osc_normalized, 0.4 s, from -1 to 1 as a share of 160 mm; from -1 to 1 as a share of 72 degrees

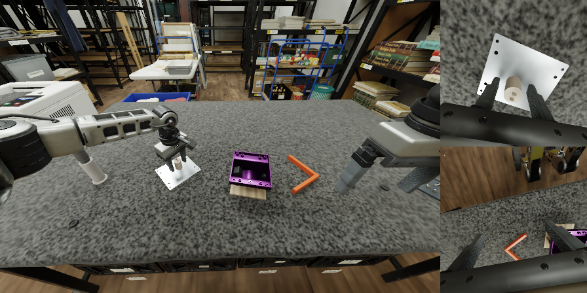R 281 -289 228, 0 0 -100, 1 100 0, 110. L 541 151 29, 5 0 -100, -77 64 -4, 50. Base. Camera 125 -3 456, 77 -2 -64, -3 -100 0

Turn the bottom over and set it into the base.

[0.000, 0.000, 0.000, 0.000, 0.000, 0.000, -1.00, 0.003, -0.004, -0.001, -0.003, 0.001, 0.000, 0.94, 0.000, 0.000, 0.000]
